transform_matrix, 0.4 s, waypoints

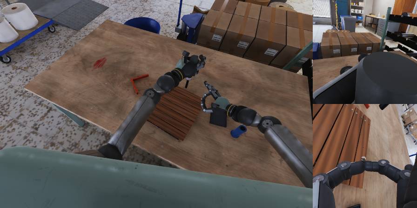R 571 -186 130, 60 68 -43, 69 -16 70, 0, tips 0 -9 128, 23 89 140, 0 5 130, -23 78 145. L 671 -130 326, 76 -64 5, -64 -76 2, 0, tips 0 -1 138, 23 31 53, 0 17 77, -23 34 48. Base. Camera 122 7 769, 51 7 -86, 14 -99 0
right matrix: -0.404 0.693 0.597 0.571 0.718 -0.164 0.676 -0.186 0.567 0.702 -0.432 0.130; gripper: 0.000; thumb: 0.000 -0.009 0.128; index: 0.023 0.089 0.140; middle: 0.000 0.005 0.130; ring: -0.023 0.078 0.145
left matrix: -0.020 -0.645 0.764 0.671 0.047 -0.764 -0.644 -0.130 0.999 0.023 0.045 0.326; gripper: 0.000; thumb: 0.000 -0.001 0.138; index: 0.023 0.031 0.053; middle: 0.000 0.017 0.077; ring: -0.023 0.034 0.048
base: 0.000 0.000 0.000

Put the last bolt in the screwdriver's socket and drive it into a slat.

right matrix: -0.107 0.746 0.657 0.563 0.307 -0.603 0.736 -0.155 0.946 0.280 -0.165 0.148; thumb: 0.000 -0.006 0.126; middle: 0.000 0.001 0.127
left matrix: -0.015 -0.645 0.764 0.649 0.046 -0.764 -0.644 -0.151 0.999 0.025 0.041 0.346; thumb: 0.000 -0.007 0.135; index: 0.020 -0.010 0.021; middle: 0.002 -0.011 0.021; ring: -0.020 -0.012 0.019
